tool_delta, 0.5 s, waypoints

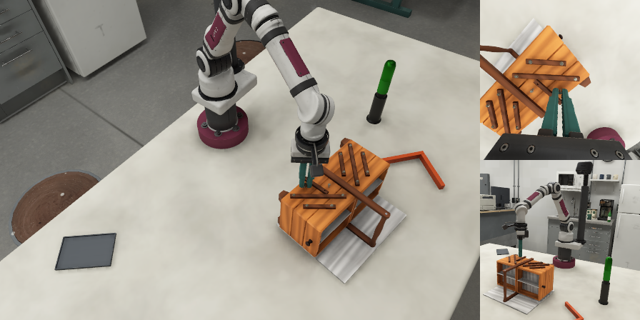R 116 748 527, 0 100 0, -100 0 8, 6. Camera 921, -5 78 63, 100 6 0

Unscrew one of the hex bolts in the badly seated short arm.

R500500500500500501506
